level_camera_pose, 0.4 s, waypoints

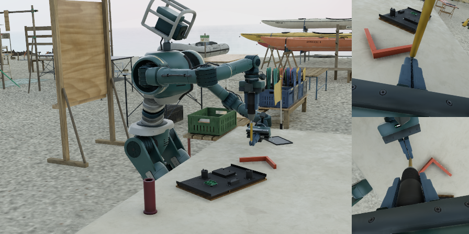R 342 382 2040, 0 100 0, 84 0 -55, 36. L 348 559 2051, -46 31 -83, -88 0 48, 2. Base. Camera 1379, -1 20 98, 100 3 0
R586595760500600500584500445036 L587640763454531417412500548002 B500500500

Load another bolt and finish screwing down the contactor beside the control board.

R585595760501600500583500445000 L587639763455531416412500547000
